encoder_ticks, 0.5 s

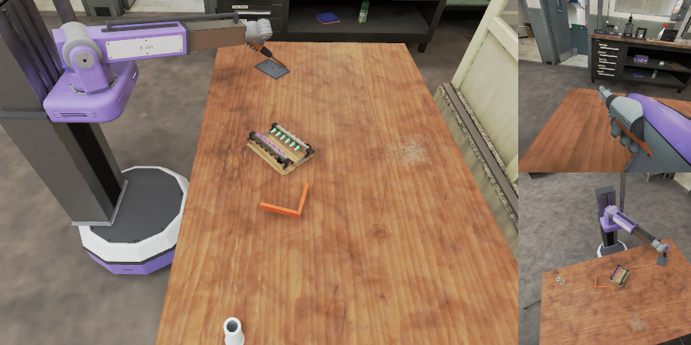R joints -30 81 210 47 -78 -44, 557 472 828, -51 11 -85, 24 97 -2, 0, tips 65 95 80, 22 32 68, 5 31 69, -11 30 69, -28 37 72. Torso joints 598. Base. Camera 653 -1021 1655, -1 66 -75, 100 2 0
1712,2975,210,2581,1158,1546,0,65,95,80,22,32,68,5,31,69,-11,30,69,-28,37,72,598,0,0,2048

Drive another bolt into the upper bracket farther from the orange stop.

1701,2971,210,2579,1209,1587,0,65,96,80,22,33,63,5,32,62,-11,32,65,-28,37,70,598,0,0,2048
